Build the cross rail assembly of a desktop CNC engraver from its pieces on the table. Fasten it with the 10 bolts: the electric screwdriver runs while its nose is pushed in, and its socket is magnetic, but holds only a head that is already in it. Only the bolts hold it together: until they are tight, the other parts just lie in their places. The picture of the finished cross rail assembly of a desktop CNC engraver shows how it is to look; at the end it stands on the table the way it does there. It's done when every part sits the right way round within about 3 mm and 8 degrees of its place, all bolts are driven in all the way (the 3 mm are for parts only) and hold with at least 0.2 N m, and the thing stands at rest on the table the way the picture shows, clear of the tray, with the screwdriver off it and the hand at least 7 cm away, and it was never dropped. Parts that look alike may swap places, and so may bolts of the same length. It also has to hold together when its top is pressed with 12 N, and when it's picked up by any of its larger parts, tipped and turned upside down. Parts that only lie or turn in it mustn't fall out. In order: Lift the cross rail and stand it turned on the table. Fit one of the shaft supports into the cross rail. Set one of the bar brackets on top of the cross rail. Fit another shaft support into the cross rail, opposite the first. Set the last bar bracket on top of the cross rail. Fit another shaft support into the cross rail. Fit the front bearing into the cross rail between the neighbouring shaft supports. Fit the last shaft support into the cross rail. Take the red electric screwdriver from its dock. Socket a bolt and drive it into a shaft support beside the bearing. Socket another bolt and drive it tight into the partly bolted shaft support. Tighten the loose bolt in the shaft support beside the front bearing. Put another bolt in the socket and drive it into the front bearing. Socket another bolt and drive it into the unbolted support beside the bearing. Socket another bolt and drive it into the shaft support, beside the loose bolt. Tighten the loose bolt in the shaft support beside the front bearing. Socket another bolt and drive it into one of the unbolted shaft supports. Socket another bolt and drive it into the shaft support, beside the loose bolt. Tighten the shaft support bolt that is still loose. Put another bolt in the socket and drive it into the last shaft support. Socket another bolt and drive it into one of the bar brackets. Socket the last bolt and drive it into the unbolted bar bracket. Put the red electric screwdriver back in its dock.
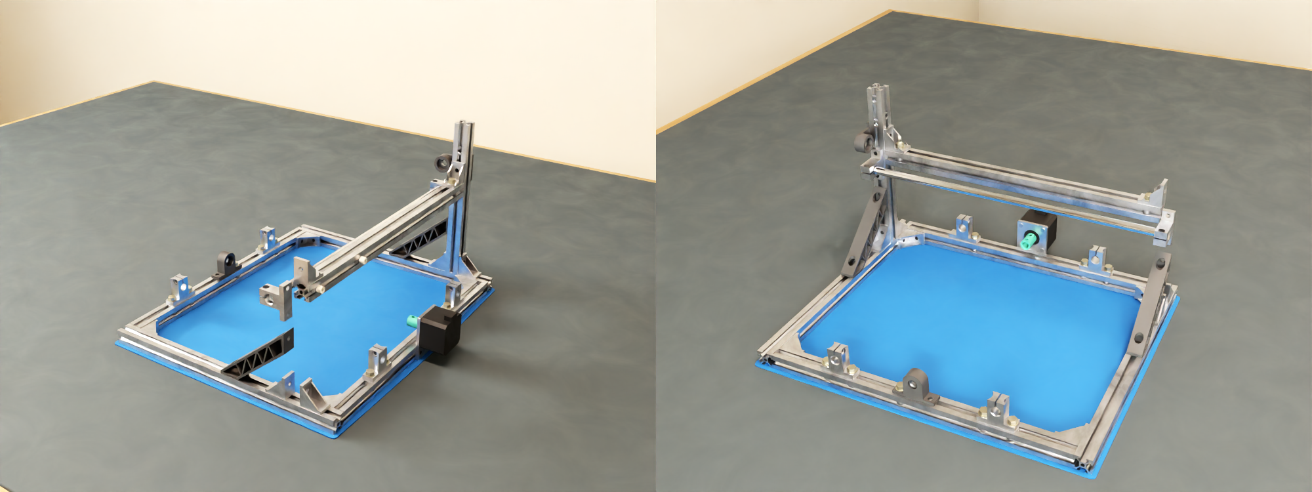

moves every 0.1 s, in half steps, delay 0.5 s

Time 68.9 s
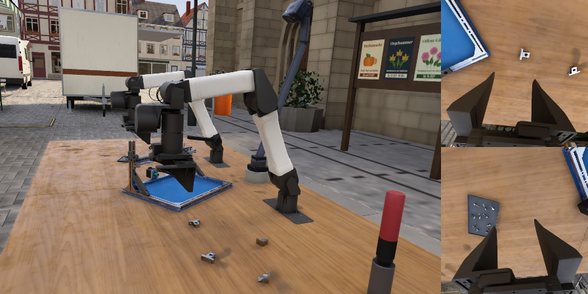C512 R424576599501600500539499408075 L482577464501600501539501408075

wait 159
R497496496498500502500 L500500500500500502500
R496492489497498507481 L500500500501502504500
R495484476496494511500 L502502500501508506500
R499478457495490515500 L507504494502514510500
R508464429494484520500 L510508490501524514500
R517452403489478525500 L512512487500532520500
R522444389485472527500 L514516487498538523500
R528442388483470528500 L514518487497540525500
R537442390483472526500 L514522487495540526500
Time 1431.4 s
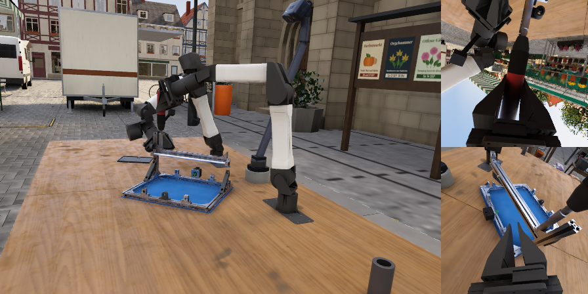C512 R458571563549545425438457434013 L445535554418542538461506408031

L492404502
L493416506
L491428506
hold
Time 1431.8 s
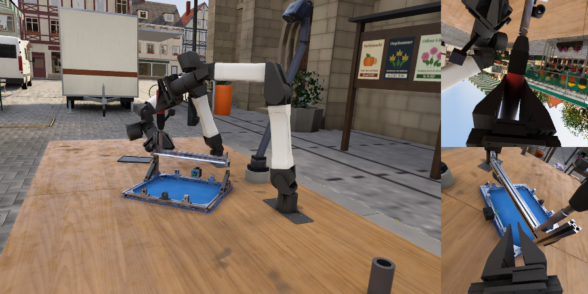C512 R458571563549545425438457434013 L445533554418543538461506408031

hold
hold
hold
hold
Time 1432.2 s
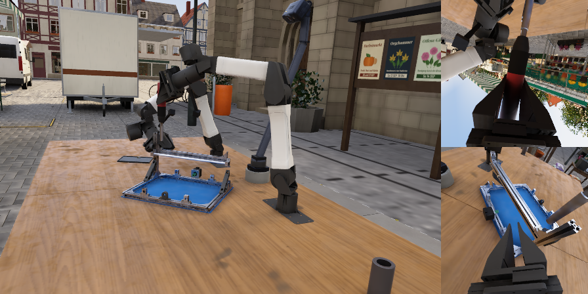C512 R458571563549545425438457434013 L445527554417542538461506408031

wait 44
R500502500
R500504500 L489438506510500520500
R496508501503498504497 L489434504
R491516506506496509507
R484524511509494514500
R475532517515490522500
R468540525520486529500
R464544532523482532500
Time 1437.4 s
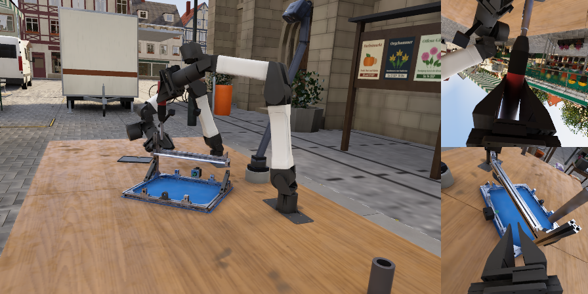C512 R458571563549545425438457434012 L445527554417541538461506408031

R463546538525482532500 L491434508
R460548545524480530500 L493438514512502520500
R459546549524478530500 L494444520516502519500
R455544552520476531500 L495456536522502516500
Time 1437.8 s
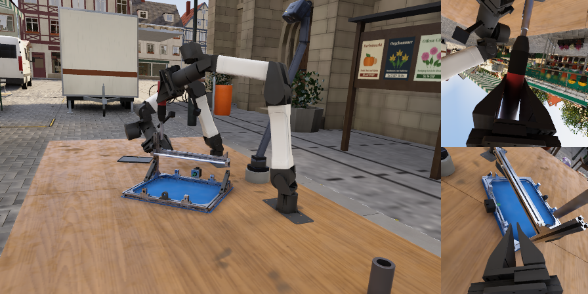C512 R455576565547556431447455428010 L445527553417541538461506408031

R454538554519472531500 L494470552529502511500
R453536559518470529500 L494484569538502509500
R453532561518468527500 L490494582548500507500
R452530565517468525500 L489502588554498505500
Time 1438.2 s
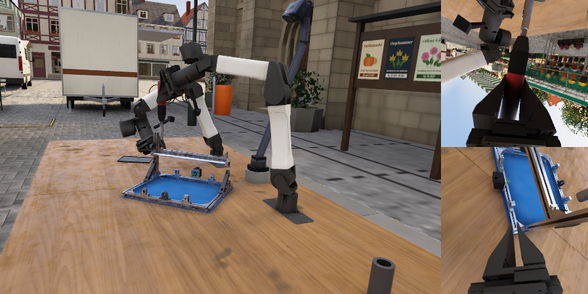C512 R449584572542572445465457417010 L446526554417541539460507408031

R453526569517466523500 L491506587556498505500
R452526573517464521500 L494506581556496505500
R452524575516464519500 L497502576556494507500
R450522575518464517500 L504498571558494507500
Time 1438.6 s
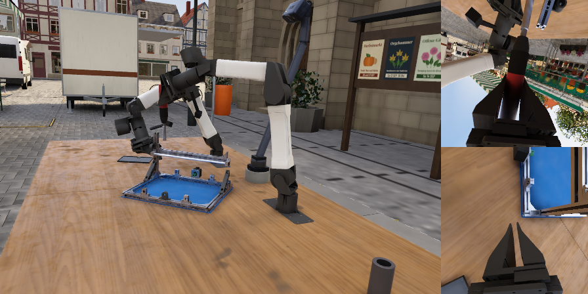C512 R441590581535584460487462409010 L446531562419539544462521410031

R450518575520464516500 L509492564557496509500
R450514575521462514500 L510482549551496510500
R451512579521462512500 L505472536544496514500
R454510583520462508500 L500460522534496516500
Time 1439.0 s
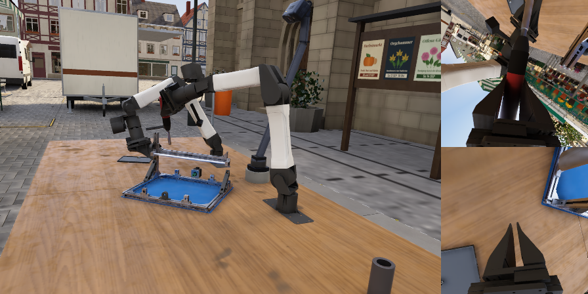C512 R433594593529592475511470405010 L447542574419533549468546417031

R456508584520462506500 L495450515526498517500
R455504582521460504500 L492442512
R454502583521460502500
R455498581520460500500
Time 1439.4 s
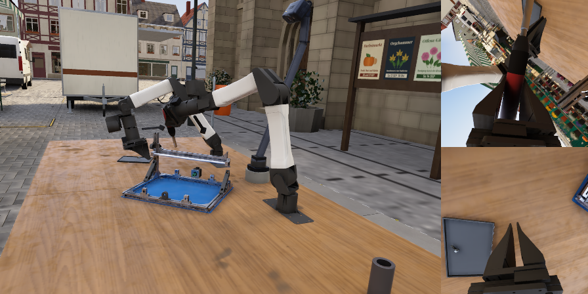C512 R425596605524597491534483408010 L450550582419525553473564428031

R459496578520462498500
R467496568518468496500
R474496554513474495500
R483498536
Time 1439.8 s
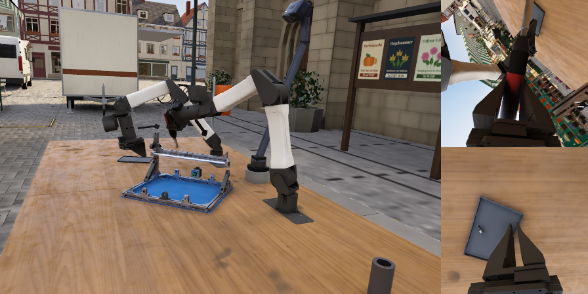C512 R417597619520598508555496417010 L450552582419524553474567430031

R490500520505492497500
hold
R500502508502498498500
hold
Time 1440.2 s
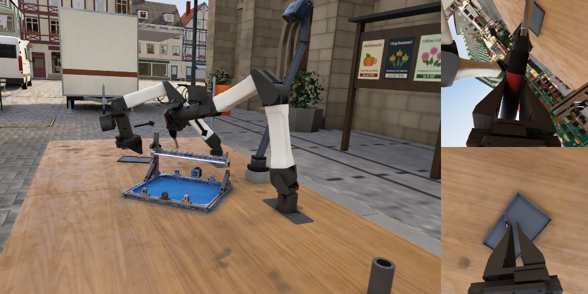C512 R411596630517596521571503429010 L450552582419524553474567430031

hold
hold
hold
hold
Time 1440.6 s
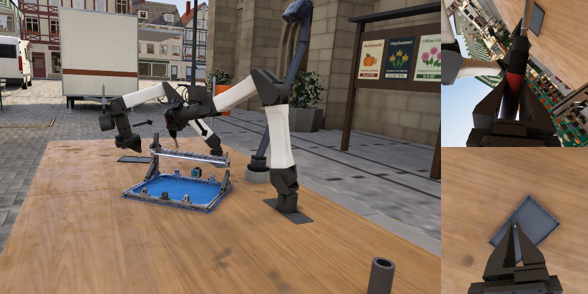C512 R410595633516596523573504432010 L450552582419524553474567430031

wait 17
R502508502 L490428512
R506514499500502498500 L490420510518500521500
R506524501499506496500 L490420510
R508534500499510496500
R506536501
R505536503499508496500
R503532504
R503530504
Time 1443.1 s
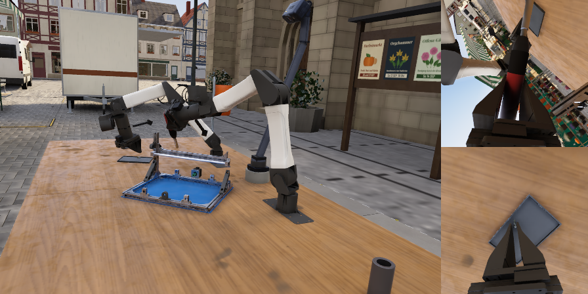C512 R410596632517596523572504431010 L450552582419524553474567430031

R504524501
R504520501
R504516501
hold
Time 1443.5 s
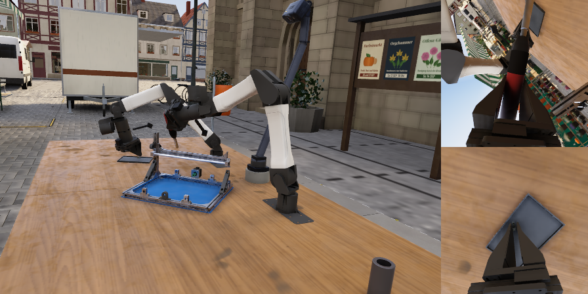C512 R410600633518596522570503429010 L450552582419524553474567430031

R504514501500502498490
hold
hold
hold
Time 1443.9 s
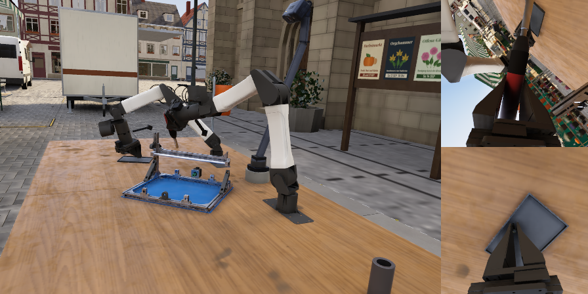C512 R410602633518596522570503429010 L450552582419524553474567430031

hold
hold
hold
hold
